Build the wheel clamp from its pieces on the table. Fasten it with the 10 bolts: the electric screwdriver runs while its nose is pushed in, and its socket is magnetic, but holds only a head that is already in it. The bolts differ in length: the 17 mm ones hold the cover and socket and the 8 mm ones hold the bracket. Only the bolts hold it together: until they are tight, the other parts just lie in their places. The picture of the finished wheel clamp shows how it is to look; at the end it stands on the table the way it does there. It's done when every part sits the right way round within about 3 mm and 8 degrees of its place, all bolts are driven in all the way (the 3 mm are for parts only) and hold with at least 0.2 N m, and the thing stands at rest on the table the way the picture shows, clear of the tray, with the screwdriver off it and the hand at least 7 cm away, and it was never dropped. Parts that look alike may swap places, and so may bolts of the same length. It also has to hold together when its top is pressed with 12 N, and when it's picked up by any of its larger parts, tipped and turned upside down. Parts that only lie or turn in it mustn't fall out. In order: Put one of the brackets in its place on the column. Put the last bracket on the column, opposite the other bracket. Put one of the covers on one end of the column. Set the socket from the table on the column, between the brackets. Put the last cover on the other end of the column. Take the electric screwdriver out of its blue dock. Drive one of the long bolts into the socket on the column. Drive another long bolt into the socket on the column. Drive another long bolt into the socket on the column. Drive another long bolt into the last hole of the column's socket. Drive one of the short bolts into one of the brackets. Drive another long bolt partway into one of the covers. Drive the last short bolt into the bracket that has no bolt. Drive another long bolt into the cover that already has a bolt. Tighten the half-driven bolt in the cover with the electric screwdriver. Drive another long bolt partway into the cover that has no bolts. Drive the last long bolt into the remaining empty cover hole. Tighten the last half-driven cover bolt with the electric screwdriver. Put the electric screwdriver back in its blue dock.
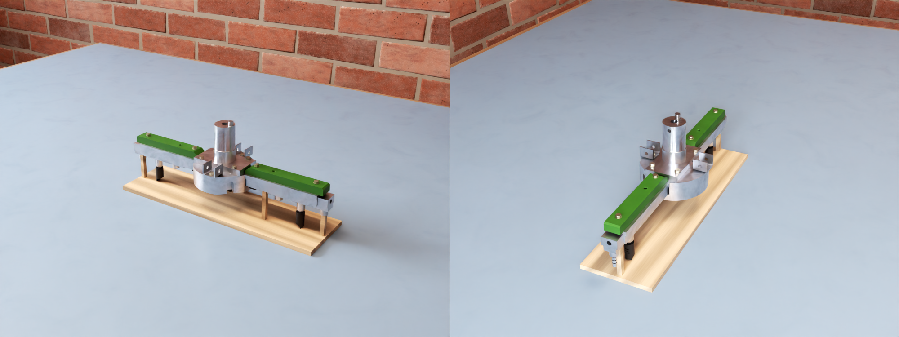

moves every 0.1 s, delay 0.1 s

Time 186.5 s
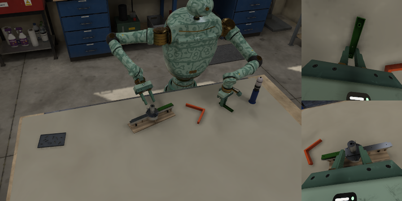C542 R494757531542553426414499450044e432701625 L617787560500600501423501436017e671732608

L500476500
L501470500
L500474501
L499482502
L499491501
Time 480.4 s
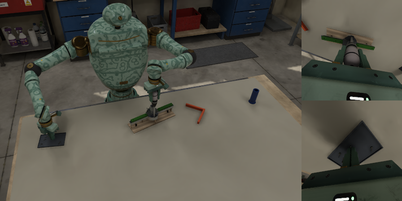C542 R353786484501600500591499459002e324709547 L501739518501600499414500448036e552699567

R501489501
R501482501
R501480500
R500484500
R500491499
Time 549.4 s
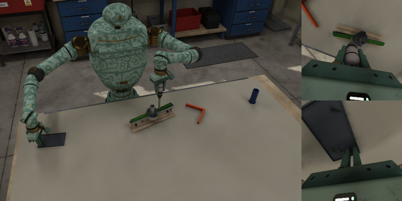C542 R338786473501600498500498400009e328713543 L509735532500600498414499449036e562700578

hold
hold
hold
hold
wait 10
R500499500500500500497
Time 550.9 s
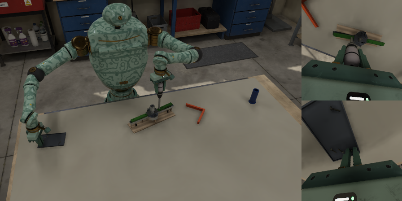C542 R338786473501600498500498400009e328713543 L509735532500600498414499449036e562700578

hold
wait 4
R500499501
R502499501
R505499501
R507499502
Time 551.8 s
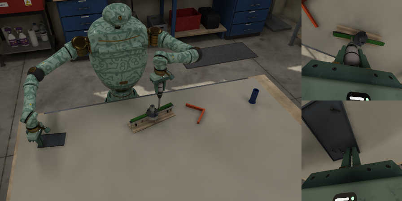C542 R338786473501600498500498400006e328713543 L509735532500600498414499449036e562700578

R506500502
R504500502
hold
hold
hold
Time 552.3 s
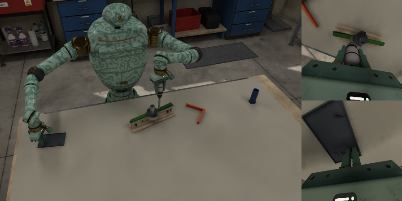C542 R341786474501600498500498400006e328713544 L509735532500600498414499449036e562700578

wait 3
R500499500500500500504
hold
hold
R498499501
R495499501
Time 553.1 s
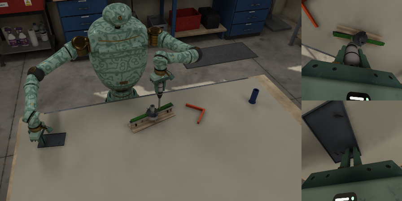C542 R341786473501600498500498400010e328713544 L509735532500600498414499449036e562700578

R495499501
R496500500
R498501500
R499501500
hold
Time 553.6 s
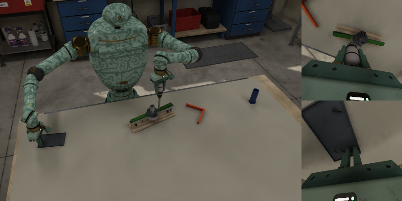C542 R339786474501600498500498400010e328713544 L509735532500600498414499449036e562700578

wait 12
R500499501
R499498500
R498499500
R497500500
hold
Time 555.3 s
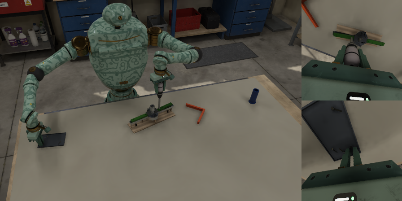C542 R338786473501600498500498400010e328713544 L509735532500600498414499449036e562700578

hold
hold
R500499500500500500497
hold
R500500500500500500497
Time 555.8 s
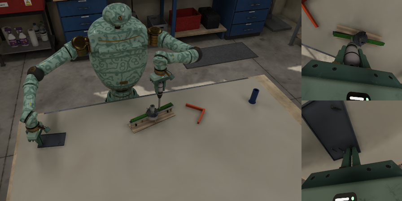C542 R338786473501600499500499400004e328713544 L509735532500600498414499449036e562700578

hold
hold
hold
hold
hold
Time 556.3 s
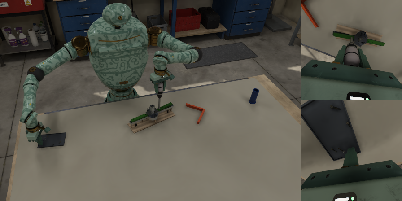C542 R338786473501600499500499400000e328713544 L509735532500600498414499449036e562700578

hold
R500497501
R499490501
R498483502
R499481502
R501484501
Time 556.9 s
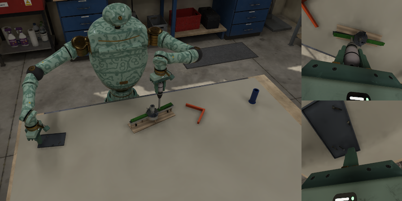C542 R337782474501600498500498400000e327711545 L509735532500600498414499449036e562700578

R502490500
R500496500
hold
hold
hold
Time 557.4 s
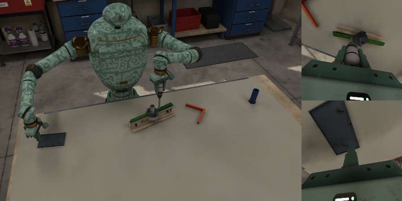C542 R338778474501600498500498400000e326710545 L509735532500600498414499449036e562700578

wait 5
R501501500500500500510
R502505500
R503509499
R503510499
R503509500
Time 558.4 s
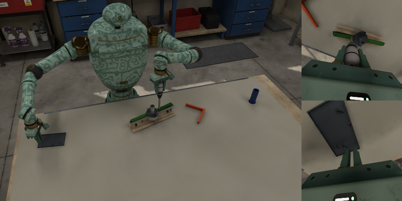C542 R338780474501600499500499400010e327711544 L509735532500600498414499449036e562700578

hold
hold
R500500500
hold
R500500500500500501500
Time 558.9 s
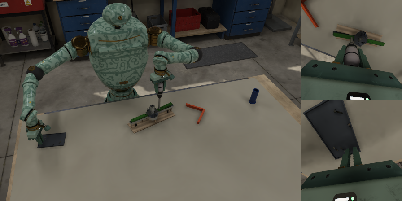C542 R339783473501600499500499400010e327712544 L509735532500600498414499449036e562700578

hold
hold
hold
hold
hold
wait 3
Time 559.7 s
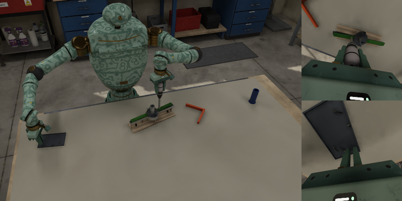C542 R339783473500600499500499400010e327712544 L509735532500600498414499449036e562700578

hold
hold
hold
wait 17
R500499501
R502498504500506500500
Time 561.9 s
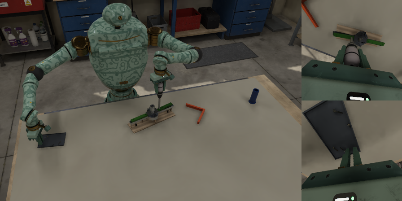C542 R339783473500600499500499400010e327712544 L509735532500600498414499449036e562700578

R504496507500515500500
R508494511500525500500
R511493515500533500500
R512492519500538500500
R512493521500541499500
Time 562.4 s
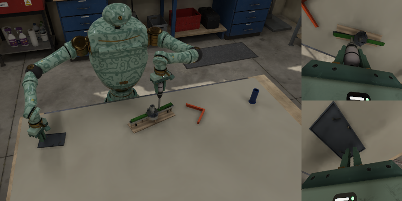C542 R341781478499600498467498406010e325711547 L509735532500600498414499449036e562700578

R512493521500542499500
R513493521500542500500
R513493521500542500500
R513493519500540500500
R510495515500532499500
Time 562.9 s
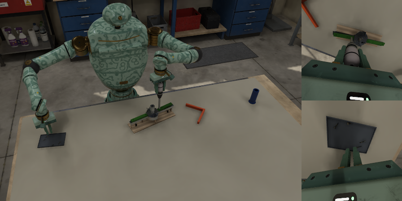C542 R347777489498600498411498454010e319708554 L509735532500600498414499449036e562700578

R507497510501521499500
R504498505501511500500
hold
hold
hold
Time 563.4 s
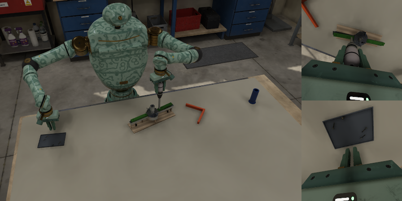C542 R351775494498600499401498487010e318707556 L509735532500600498414499449036e562700578

hold
hold
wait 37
R500500499500500500506
R501502493
R502504486500499500500
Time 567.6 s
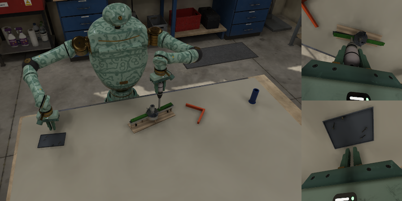C542 R351776494498600499401498486016e318707556 L509735532500600498414499449036e562700578

R502508478
R503510473499498500500
R503511471
R502510471499498500500
R503508479
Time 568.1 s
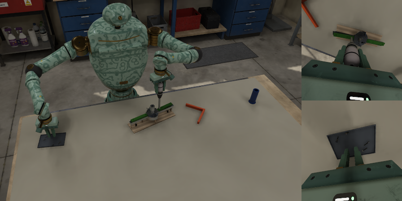C542 R352779484499600499401498484016e325713548 L509735532500600498414499449036e562700578

R503504487
hold
R500500498
hold
hold
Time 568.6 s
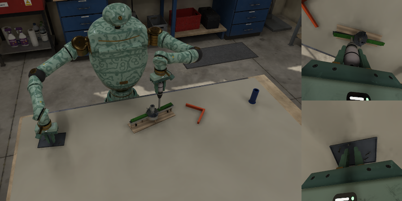C542 R353782476499600498401498483016e329716543 L509735532500600498414499449036e562700578

hold
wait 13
R502500499
R504501498
R504502497501501500500
R504502497
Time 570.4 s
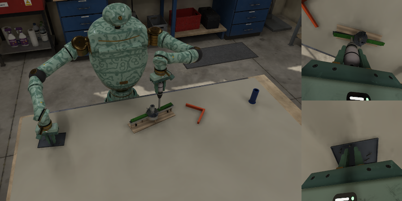C542 R354783475499600498401498483016e330716542 L509735532500600498414499449036e562700578

R504503498
R502504499
R500504499
R500504499
R500503500
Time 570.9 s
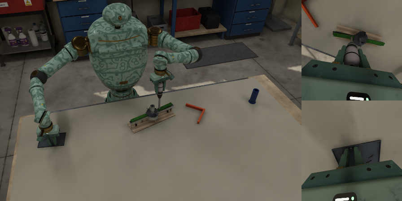C542 R355785474499600499401499484016e332717541 L509735532500600498414499449036e562700578

R500499500 L500499500500500500500
hold
hold
R500500501 L500500501
hold
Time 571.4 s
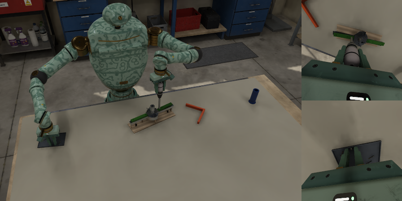C542 R355785474499600499401498484016e332717541 L509735532500600498414500449036e562700578

hold
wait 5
R500499501500500500503
R500499500500500499503
R500499500500500499495
R502499501
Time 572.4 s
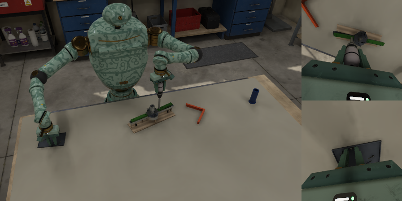C542 R355785474499600499401499484019e332717541 L509735532500600498414499449036e562700578

R504499501
R506499501
R507499502
R505500502
R503500501
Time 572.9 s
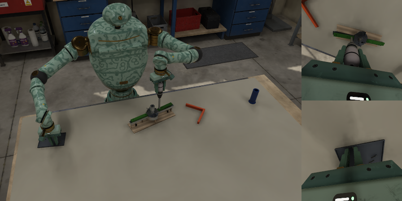C542 R357785474499600499401499484014e332717541 L509735532500600498414499449036e562700578

hold
hold
hold
hold
hold
hold
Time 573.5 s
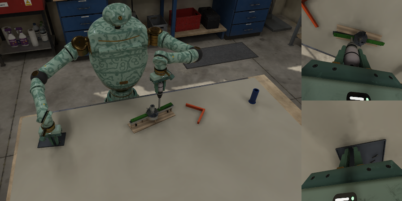C542 R358785474500600499401499484014e333718541 L509735532500600498414499449036e562700578

hold
R500500500500500500503
hold
hold
R499497501
R498493503500498500500
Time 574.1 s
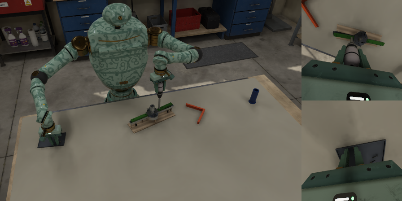C542 R358785474500600499401499484017e333718540 L509735532500600498414499449036e562700578

R497492504500496500500
R496494505499494500500
R497497504499495500500
hold
hold
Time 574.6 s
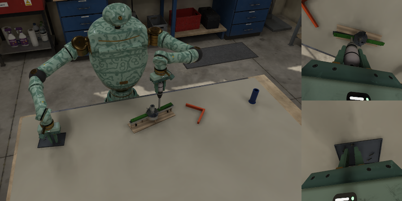C542 R356782476500600498403499477017e330716542 L509735532500600498414499449036e562700578

hold
hold
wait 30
R500499500500500500503
R499500499500503500500
R498501497501506501496
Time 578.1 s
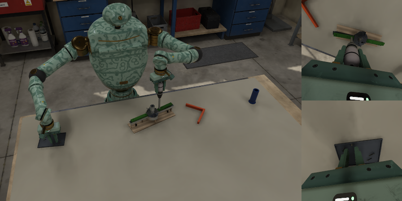C542 R356782476500600498403499477020e330716542 L509735532500600498414499449036e562700578

R498502496501509501500
R499502496500508500500
R500504498500505500500
R500505500
R499504501
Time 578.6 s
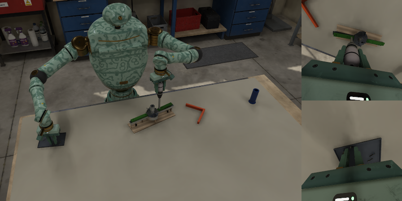C542 R356784474499600499401499489016e332717541 L509735532500600498414499449036e562700578

R499503500
R500503500
hold
R501501500
R501501500
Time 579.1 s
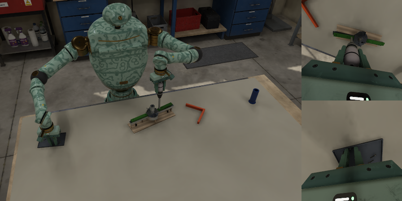C542 R355786474499600499401499489016e333718541 L509735532500600498414499449036e562700578

hold
R500501501
hold
R500499500 L500499500
hold
hold
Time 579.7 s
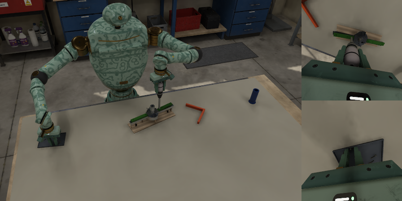C542 R356786474499600499401499489016e333718541 L509735532500600498414499449036e562700578

hold
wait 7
R500500501499500500497
hold
R499500501500500500497
hold
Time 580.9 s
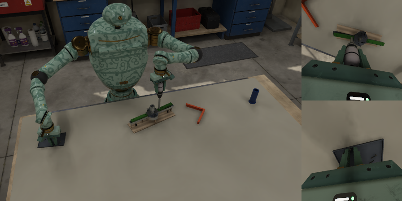C542 R356786474499600499401498489013e332718541 L509735532500600498414499449036e562700578

R500500500500500500497
hold
R500499500
hold
R500498502
R500497504
R500498507
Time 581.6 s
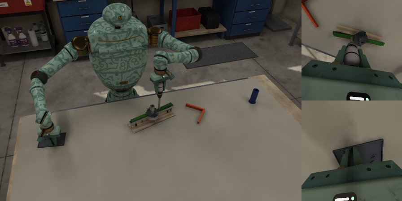C542 R356786474499600499401498489011e332718541 L509735532500600498414499449036e562700578

R499499510
R498499510
R499499508
R499500505
hold
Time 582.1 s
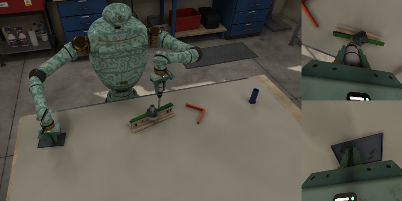C542 R355785478498600499401498489011e329717544 L509735532500600498414499449036e562700578

hold
R500500500
hold
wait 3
R500499501500500500506
hold
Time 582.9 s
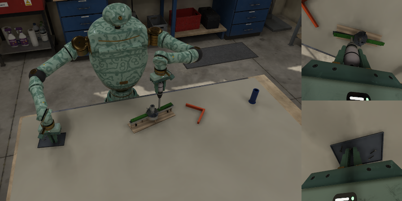C542 R355786479499600499401498489011e329717544 L509735532500600498414499449036e562700578

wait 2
R500499500500499500500
R500496500500497500500
R500493500500492500500
R499491500500481500500
R498493499500468499500
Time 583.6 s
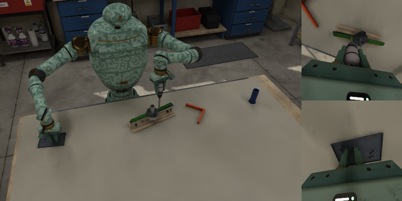C542 R355784478499600499401498483017e329716544 L509735532500600498414499449036e562700578

R497496499500456499500
R497498499500450500500
R497499499499448500500
R497499498499448500493
R497499498500449500500
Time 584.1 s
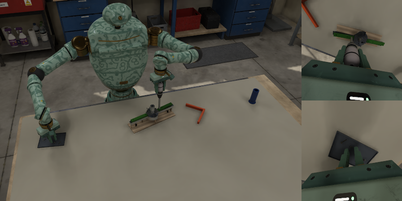C542 R355782477500600499434499425017e328713544 L509735532500600498414499449036e562700578

R497499497500453500500
R498499499500464500500
R499498500500478500500
R499499501500490500500
hold
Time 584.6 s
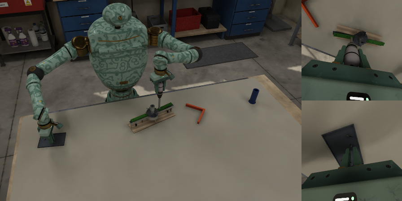C542 R354782476501600499509499400009e328712543 L509735532500600498414499449036e562700578

hold
hold
hold
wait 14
R500500500500496500500
R501501499500492500500
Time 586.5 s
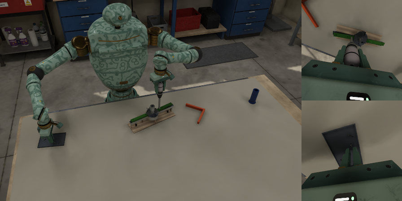C542 R354782476501600499512499401009e328712543 L509735532500600498414499449036e562700578

R501501499500490500500
R501501499500490500500
R500501499500492500500
R500500500
hold
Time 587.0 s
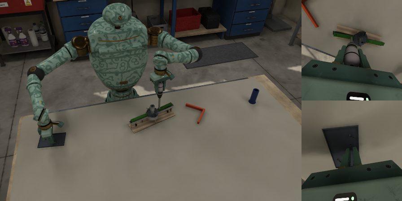C542 R354783475501600499527499404009e329712542 L509735532500600498414499449036e562700578

hold
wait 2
R500501501
R500502501
R500503501
R500504500
